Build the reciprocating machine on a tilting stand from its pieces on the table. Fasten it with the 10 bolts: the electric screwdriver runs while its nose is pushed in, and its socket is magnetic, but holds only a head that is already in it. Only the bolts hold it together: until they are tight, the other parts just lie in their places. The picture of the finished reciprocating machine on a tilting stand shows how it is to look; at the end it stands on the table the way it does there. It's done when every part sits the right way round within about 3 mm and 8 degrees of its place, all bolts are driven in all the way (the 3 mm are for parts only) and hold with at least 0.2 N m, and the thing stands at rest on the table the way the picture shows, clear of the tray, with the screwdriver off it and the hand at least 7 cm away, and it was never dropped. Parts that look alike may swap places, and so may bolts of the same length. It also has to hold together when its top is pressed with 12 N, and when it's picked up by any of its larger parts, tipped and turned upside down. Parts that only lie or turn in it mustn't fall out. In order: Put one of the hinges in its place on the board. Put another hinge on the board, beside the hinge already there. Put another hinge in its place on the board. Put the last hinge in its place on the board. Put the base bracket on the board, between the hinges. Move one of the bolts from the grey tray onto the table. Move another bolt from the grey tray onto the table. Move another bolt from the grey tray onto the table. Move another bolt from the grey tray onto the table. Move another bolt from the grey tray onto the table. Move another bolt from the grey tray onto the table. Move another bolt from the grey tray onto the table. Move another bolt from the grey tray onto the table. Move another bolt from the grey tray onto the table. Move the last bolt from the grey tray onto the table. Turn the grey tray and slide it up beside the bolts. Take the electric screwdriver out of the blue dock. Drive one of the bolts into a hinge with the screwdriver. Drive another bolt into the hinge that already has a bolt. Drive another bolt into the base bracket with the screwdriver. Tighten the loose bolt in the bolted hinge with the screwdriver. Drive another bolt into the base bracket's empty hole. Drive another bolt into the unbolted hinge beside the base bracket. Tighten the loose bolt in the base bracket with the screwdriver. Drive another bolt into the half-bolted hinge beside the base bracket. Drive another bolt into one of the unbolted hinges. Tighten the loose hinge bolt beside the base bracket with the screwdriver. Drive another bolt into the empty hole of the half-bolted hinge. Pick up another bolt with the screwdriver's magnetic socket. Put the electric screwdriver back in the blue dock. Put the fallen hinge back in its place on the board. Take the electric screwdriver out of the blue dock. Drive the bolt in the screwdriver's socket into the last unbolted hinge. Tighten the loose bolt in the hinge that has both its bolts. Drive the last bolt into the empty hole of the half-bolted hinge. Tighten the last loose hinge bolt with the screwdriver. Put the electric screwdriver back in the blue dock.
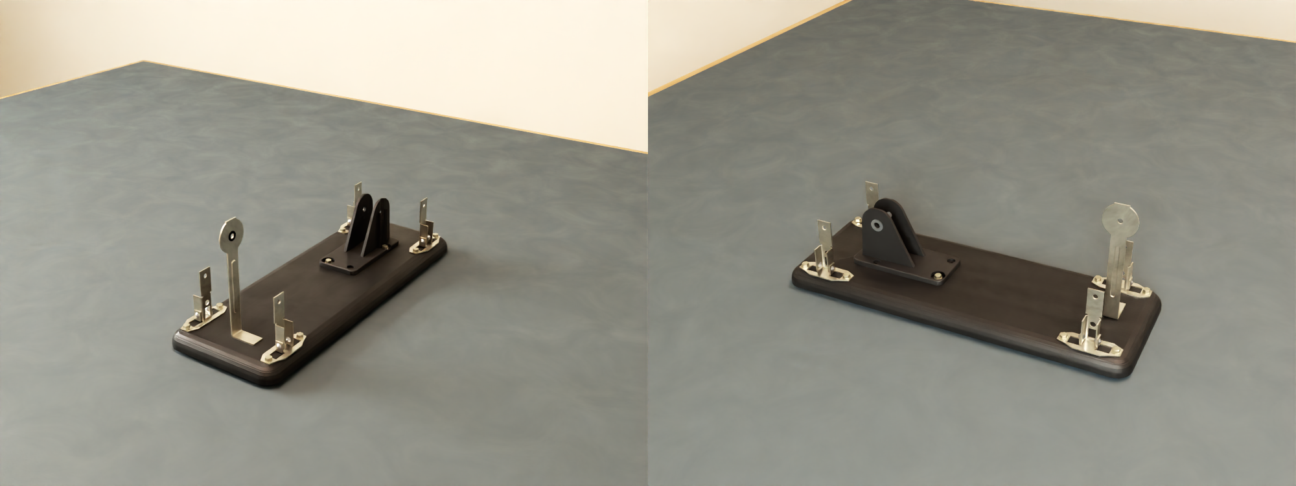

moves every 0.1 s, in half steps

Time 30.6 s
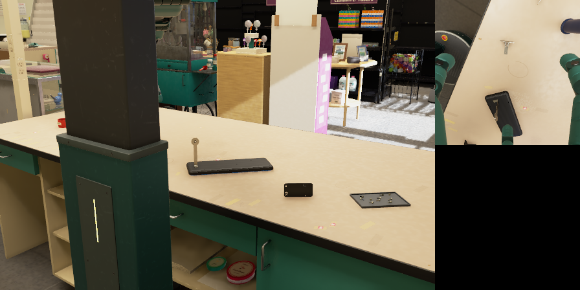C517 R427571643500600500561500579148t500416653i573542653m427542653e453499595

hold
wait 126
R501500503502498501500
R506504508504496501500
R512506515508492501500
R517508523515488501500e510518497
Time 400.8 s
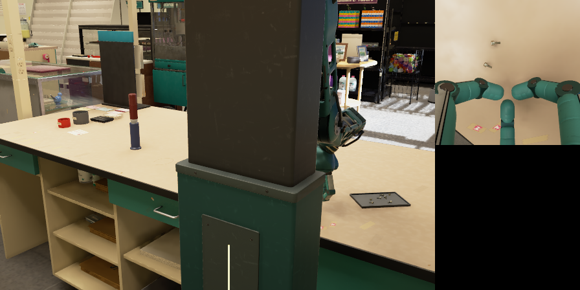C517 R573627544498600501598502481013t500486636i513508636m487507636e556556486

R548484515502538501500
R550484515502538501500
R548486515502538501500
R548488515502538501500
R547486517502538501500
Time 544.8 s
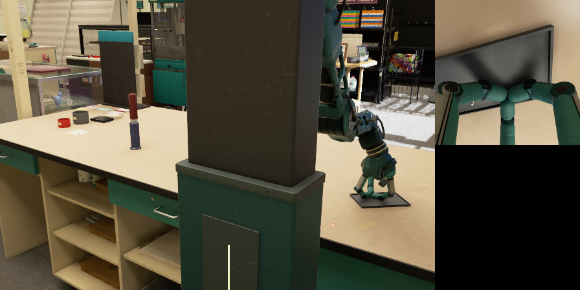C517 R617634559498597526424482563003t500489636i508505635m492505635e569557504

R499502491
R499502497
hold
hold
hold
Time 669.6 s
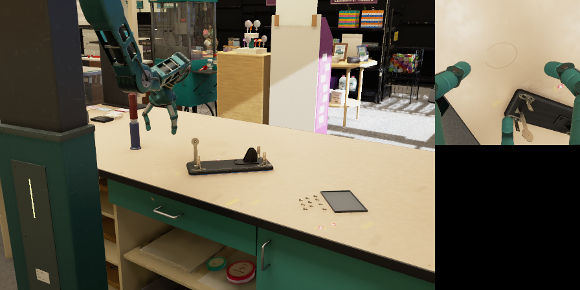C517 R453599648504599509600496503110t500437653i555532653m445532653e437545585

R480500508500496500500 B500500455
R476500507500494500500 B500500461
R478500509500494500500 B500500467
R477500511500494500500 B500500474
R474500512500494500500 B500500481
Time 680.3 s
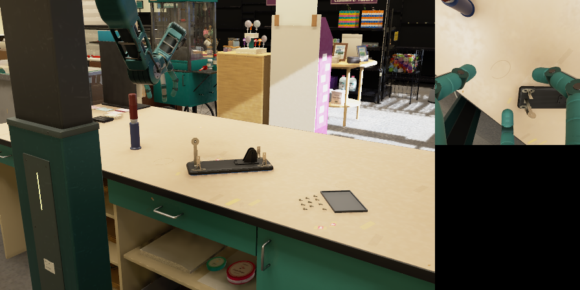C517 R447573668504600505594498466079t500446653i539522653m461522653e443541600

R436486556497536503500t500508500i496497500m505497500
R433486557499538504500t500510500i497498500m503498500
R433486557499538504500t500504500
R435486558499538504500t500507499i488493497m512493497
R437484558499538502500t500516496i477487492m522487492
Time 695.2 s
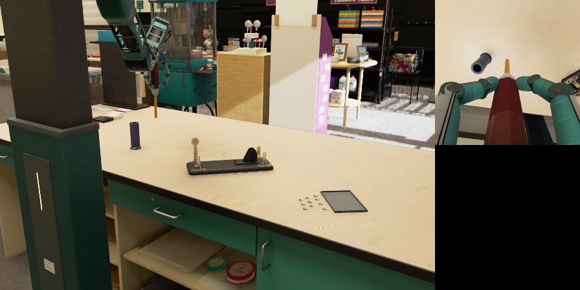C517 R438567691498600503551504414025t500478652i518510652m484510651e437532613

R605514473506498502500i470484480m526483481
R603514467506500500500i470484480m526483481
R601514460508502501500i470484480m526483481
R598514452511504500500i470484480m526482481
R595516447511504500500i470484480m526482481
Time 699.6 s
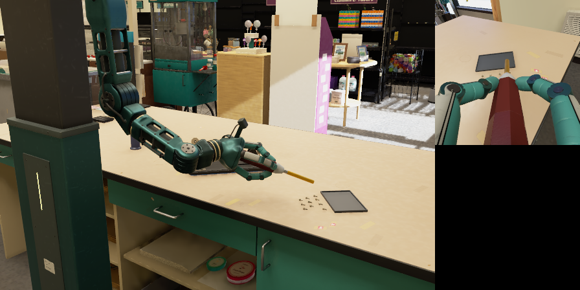C517 R536601538593538503480555419024t500479652i518510651m484509651e431555553

R500510500t499525486i471485481m526481481e500512500
R500526500t499525486i471485481m526481481e500528500
R499542502t499525486i471485481m526481481e497546501
R500550500t499525486i471485481m526481481e497554501
R500550500t499525486i471485481m526481481e497556501
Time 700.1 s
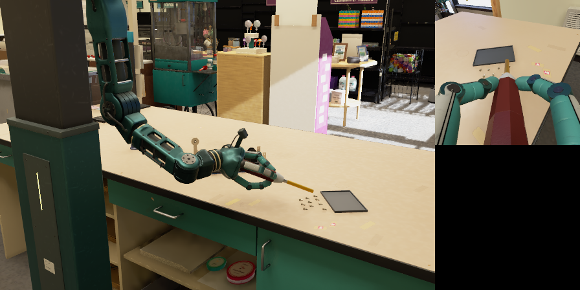C517 R536610539593538503480555419024t500479652i518510651m484509651e432563552

R500542500t499525486i471485481m526481481e497552503
R498528499t499525486i471485481m526481481e495540502
R498512499t499525486i471485481m526481481
Rt499525486i471485481m526481481
Rt499525486i471485481m526481481
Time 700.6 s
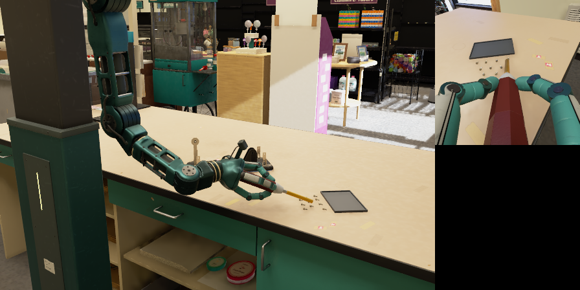C517 R536616538593537503480555419024t500479652i518510651m484509651e431570553

Rt499525486i471485481m526481481
Rt499525486i471485481m526481481
Rt499525486i471485481m526481481
Rt499525486i471485481m526481481
Rt499525486i471485481m526481481
Rt499525486i471485481m526481481
R502506501t499525486i471485481m526481481
R508520503t499525486i471485481m526481481
R508520503t499525486i471485482m526481481
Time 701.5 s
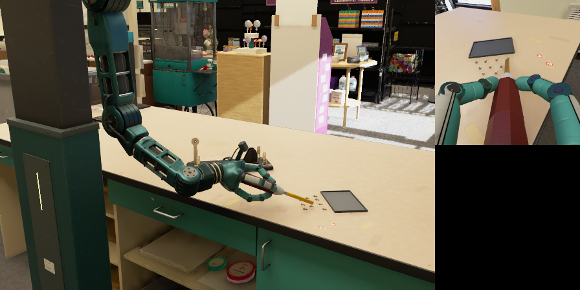C517 R537618539593537503480555419024t500479652i518510651m484509651e433570551

R504510501t499525486i471485482m526481481
Rt499525486i471485482m526481481
Rt499525486i471485481m526481481
Rt499525486i471485481m526481481
Rt499525486i471485482m526481481
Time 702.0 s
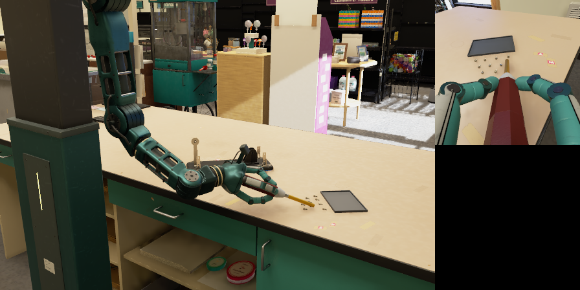C517 R538619539593538503480555419024t500479652i518510651m484509651e434570551

Rt499525486i472485482m525481481
Rt499525486i472485482m525481481
Rt499525486i472485482m526481481
Rt499525486i472485482m526481481
Rt499525486i472486482m526481481
Rt499525486i472486482m525481481
Rt499525486i472486482m525481481
Rt499525486i472486482m525481481
Rt499525486i472486482m526481481
Rt499525486i472486482m526481481
Rt499525486i472486482m525481481
Rt499525486i472486482m525481481
Rt499525486i472486482m525481481
Rt499526486i472486482m525481481
Rt499526486i472486482m525481481
Rt499526486i472486482m526481481
Rt499525486i472486482m526481481
Rt499526486i472486482m526481481
Rt499526486i472486482m525481481
Rt499526486i472486482m525481481
Rt499526486i472486482m526480481
Rt499526485i472486482m526480481
Rt499526485i472486482m525480481
Rt499526485i472486482m525480481
Rt499526486i472486482m525480481
Rt499526486i472486482m525480481
Rt499526485i472486482m525480481
Rt499526485i472486482m525480481
Rt499526485i472486482m525480481
R500502500t499526485i472486482m525480481
R501506498t499526485i472486482m525480481
R501510498t499526485i472486482m525480481
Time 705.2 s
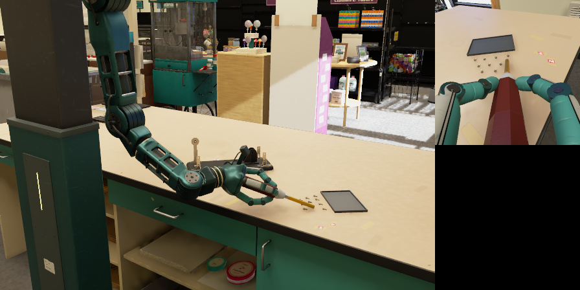C517 R538621539593538503480555419024t500479652i518510651m484509651e435570550

R499512497t499526485i472486482m526480481
R498510499t499526485i472486482m526480481
Rt499526485i472486482m525480481
Rt499526485i472486482m525480481
Rt499526486i472486483m525480481
Rt499526486i472486483m525480481
Rt499526486i472486483m525480481
Rt499526486i472486483m525480481
Rt499526486i472486483m525480481
Rt499526486i472486483m525480481
Rt499526486i472486483m525480481
Rt499526486i472486483m525480481
Rt499526486i472486483m525480481
Rt499526486i472486483m525480481
Rt499526486i472486483m525480481
Rt499526486i472486483m525480481
Rt499526486i472486483m525480481
Rt499526486i472486483m525480481
Rt499526486i472486483m525480481
Rt499526486i472486483m525480481
Rt499526486i472486483m525480481
Rt499526486i472486483m525480481
Rt499526486i472486483m525480481
Rt499526486i472486483m525480481
Rt499526486i472486483m525480481
Rt499526486i472486483m525480481
Rt499526486i472486483m525480481
Rt499526486i472486483m525480481
Rt499526486i473486483m525480481
Rt499526486i473486483m525480481
Rt499526486i473486483m525480481
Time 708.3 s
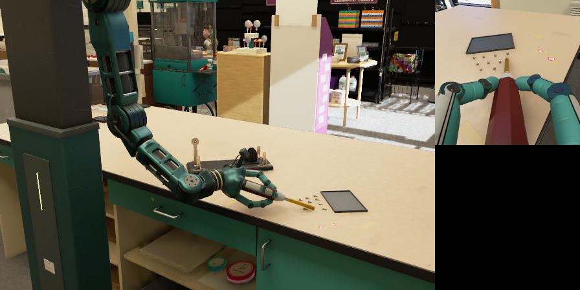C517 R537622538593537503481555419024t500479652i518510651m484509651e436569549

R500494500t499526486i473487483m525480481
R500486500t499526486i473487483m525480481
Rt499526486i473487483m526480481
R500494500t499526486i473487483m526480481
Rt499526485i473487483m526480480
Rt499526485i473487483m526479480
Rt499526485i473487483m526479480
Rt499526485i473487483m526479480
Rt499526485i473487483m526479480
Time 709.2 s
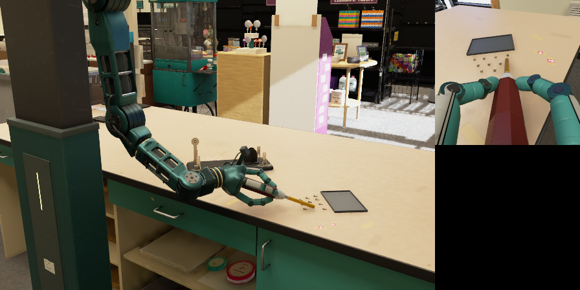C517 R538621538593538503480555419024t500479652i518510651m484509652e435570550

Rt499526485i473487483m526479480
R500498500t499526485i473487483m526479480
Rt499526485i473487483m526479480
Rt499526485i473487483m526479480
Rt499526485i473487483m526479480
Rt499526485i473487483m526479480
Rt499526485i473487483m526479480
Rt499526485i473487483m526479480
Rt499526485i473487483m526479480
Rt499526485i473487483m526479480
Rt499526485i473487483m526479480
Rt499526485i473487483m526479480
Rt499526485i473487483m526479480
Rt499526485i473487483m526479480
Rt499526485i473487483m526479480
Rt499526485i473487483m526479480
Rt499526485i473487483m526479480
Rt499526486i473487484m526479480
Rt499526486i473487484m526479480
Rt499526486i473487484m526479480
Rt499526485i473487483m526479479
Rt499526485i473487483m526479479
Rt499526486i473487484m526479480
Rt499526486i473487484m526479480
Rt499526486i473487484m526479480
Rt499526485i473487483m526479479
Rt499526485i473487483m526479479
Rt499526486i473487484m526479480
R500498500t499526486i473487484m526479480
R511498498t499526486i473487484m526479480
R525498496499502502500t499526485i473487483m526479479
R530498498t499526485i473487483m526479479
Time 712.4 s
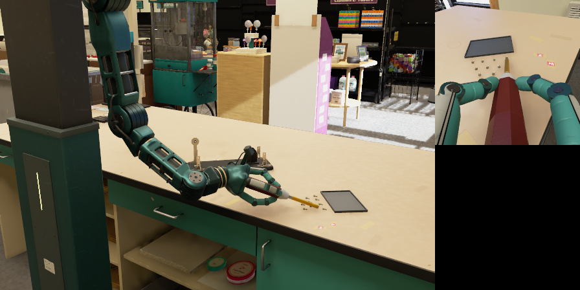C517 R541620538592538502479555419024t500479652i518510651m484509652e437569549

R527498501t499526486i473487484m526479480
R522498499t499526486i473487484m526479480
R517498500t499526486i473487484m526479480
R516498502t499526486i473487484m526479480
R517498500t499526485i473487483m526479479
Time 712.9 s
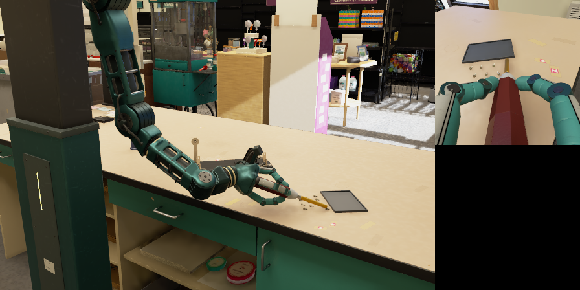C517 R547620538592538502479555419024t500479652i518510652m484509652e442568547

Rt499526485i473488483m526479479
Rt499526486i473488484m526479480
R491500501t499526486i473488484m526479480
R480500502t499526486i473488484m526479480
R472500501t499526486i473488484m526479480
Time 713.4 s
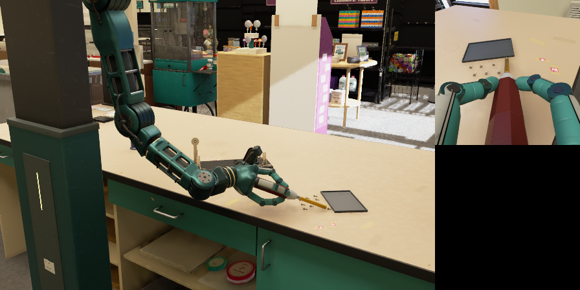C517 R545621538592538502479555419024t500479652i518510652m484509652e442568547

R472502501t499526486i473488484m526479480
R484504498t499526486i473488484m526479480
R496504499t499526486i473488484m526479480
R503502499t499526486i473488484m526479480
R504500499t499526486i473488484m526478480
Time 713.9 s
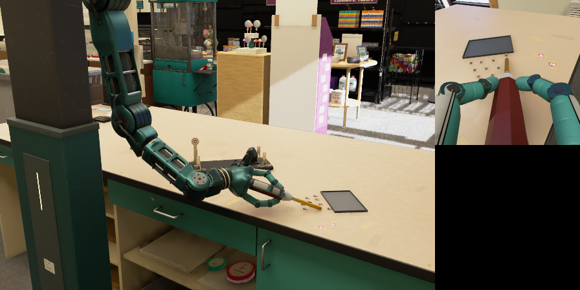C517 R543622538592538502479555419024t500479652i518510652m484509652e440569548

R506498500t499526486i473488484m526479480
R506498500t499526485i473488484m526478479
Rt499526485i473488484m526478479
Rt499526485i473488484m526478479
Rt499526485i473488484m526478479
Rt499526485i474488484m526478479
Rt499526485i474488484m526478479
Rt499526485i474488484m526478479
Rt499526485i474488484m526478479
Rt499526485i474488484m526478479
Rt499526485i474488484m526478479
Rt499526485i474488484m526478479
Rt499526485i474488484m526478479
Rt499526485i474488484m526478479
Rt499526485i474488484m526478479
Rt499526485i474488484m526478479
Rt499526485i474488484m526478479
Rt499526485i474488484m526478479
Rt499526485i474488484m526478479
Rt499526485i474488484m526478479
Rt499526485i474488484m526478479
Rt499526485i474488484m526478479
Rt499526485i474488484m526478479
Rt499526485i474488484m526478479
Rt499526485i474488484m526478479
Rt499526485i474488484m526478479
Rt499526485i474488484m526478479
Rt499526485i474488484m526478479
Rt499526485i474488484m526478479
Rt499526485i474488484m526478479
Rt499526485i474488484m526478479
Rt499526485i474488484m526478479
Rt499526485i474488484m526478479
Rt499526485i474488484m526478479
Rt499526485i474488484m526478479
Rt499526485i474488484m526478479
Rt498526485i474488484m526478479
R500498500t498526485i474488484m526478479
R502500501t498526485i474488484m526478479
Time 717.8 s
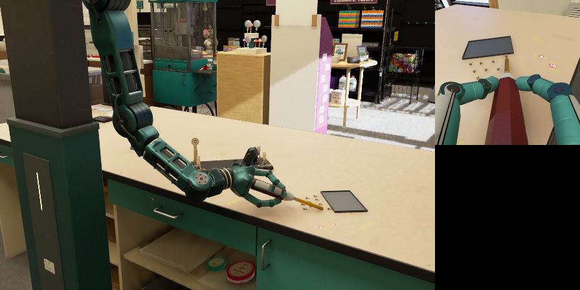C517 R544621538592538502479555419024t500479652i518510651m484509652e441569548

R506502500t498526485i474488484m526478479
R510502501t498526485i474488484m526478479
R510502501t498526485i474488484m526478479
R510500501t498526486i474488485m526478479
R511500500t498526486i474488485m526478479
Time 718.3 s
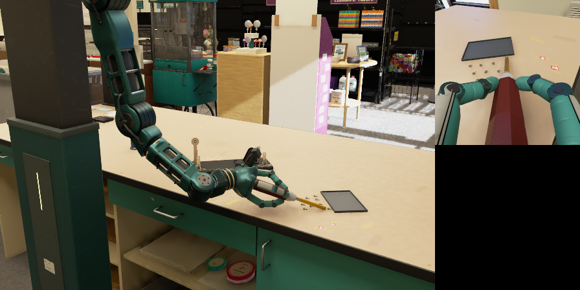C517 R546622538593538502479555419024t500479652i518510652m484509652e443568547

R509500499t498526485i474488484m526478479
R506500500t498526485i474488484m526478479
R506500500t498526485i474488484m526478479
R506500500t498526485i474488484m526478479
R506500500t498526485i474489484m526478479
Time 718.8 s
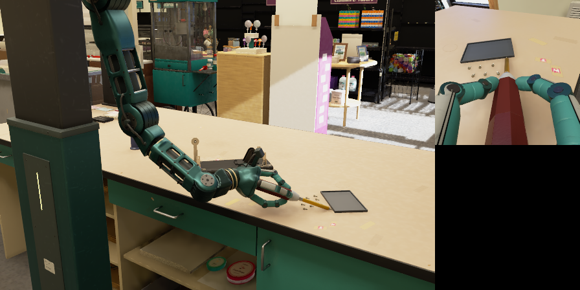C517 R548622538593538502479555419024t500479652i518510651m484509651e445568546

R506500500t498526486i474489485m526478480
R506500500499500502500t498526486i474489485m526478480
Rt498526486i474489485m525478480
R502500501t498526486i474489485m525478480
R496500499t498526486i474489485m525478480
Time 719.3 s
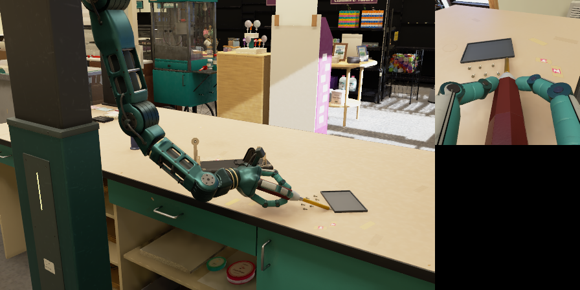C517 R548622538592538502479554419024t500479652i518510651m484509651e445568546

R494500498489496500500t498526485i474489484m526478479
R496500499478490501500t498526486i474489485m526478479
R496500501472488501500t498526486i474489485m525478480
R496498499470488500500t498526486i474489485m526478480
R500500500478492501500t498526486i474489485m526478480
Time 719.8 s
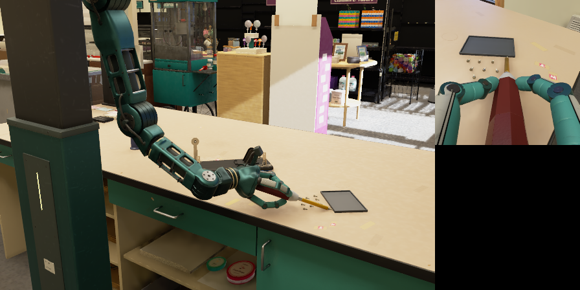C517 R547622538592538502486538409024t500479652i518510651m484509652e444568546

R506500500t498526486i474489485m525478480
R508498501t498526486i474489485m526478480
R508500501t498526486i474489485m526478480
R506500500t498526486i474489485m525478480
Rt498526485i474489485m525478480
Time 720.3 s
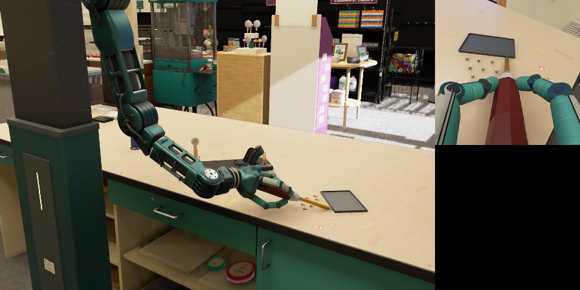C517 R548622538592538502487535407024t500479652i518510651m484509652e445568546

R504498499t498526485i474489485m525478480
R503498499t498526486i474489485m525478480
R496496499506502500500t498526486i474489485m525478480
R490494499515506501500t498526486i474489485m525478480
R485494501521508501500t498526486i474489485m525478480
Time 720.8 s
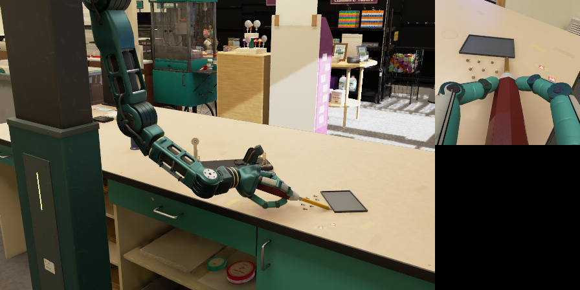C517 R547621538592539502485539409024t500479652i518510651m484509652e443568546

R483494500523508502500t498526486i475489485m525478480
R485496499522508499500t498526486i475489485m525478480
R487498500520508498500t498526485i475489485m525478480
R493500502513506500500t498526486i475489485m525478480
Rt498526486i475489485m525478480
